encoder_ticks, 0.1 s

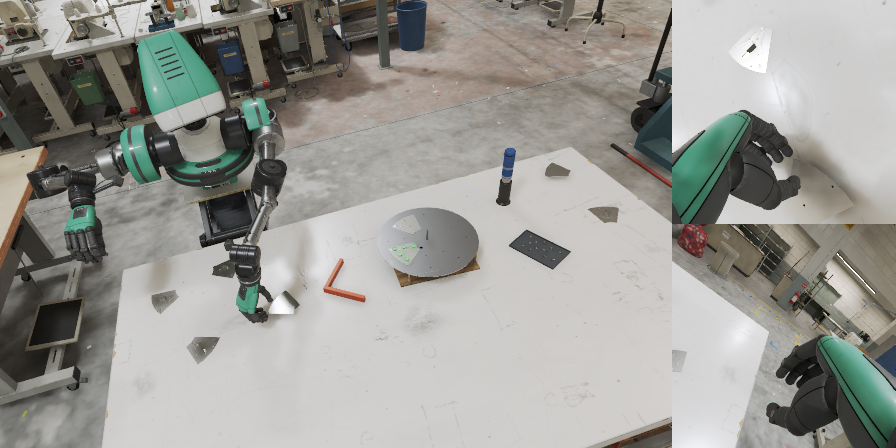R joints 21 88 17 133 60 -63 48, 528 -301 268, 42 0 -91, 91 0 42, 31, tips 15 24 124, 21 70 125, 4 70 125, -12 71 122, -28 73 109. L joints 97 -1 -65 24 69 -88 -43, 670 85 50, -20 46 -87, -35 79 50, 24, tips 15 -27 124, 21 -66 126, 4 -67 126, -12 -67 122, -28 -69 109. Torso joints 147. Base. Camera 1569 200 1064, -75 11 -66, 25 96 -13
2282,3047,2241,3557,2736,1327,2598,31,15,24,124,21,70,125,4,70,125,-12,71,122,-28,73,109,3156,2032,1307,2319,2831,1048,1556,24,15,-27,124,21,-66,126,4,-67,126,-12,-67,122,-28,-69,109,147,0,0,2048

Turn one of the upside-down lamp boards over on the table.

2282,3047,2241,3557,2736,1327,2598,30,15,24,125,21,70,125,4,69,125,-12,71,122,-27,73,109,3155,2030,1307,2314,2831,1051,1553,24,15,-27,124,21,-66,126,4,-67,125,-12,-67,122,-28,-69,109,147,0,0,2048
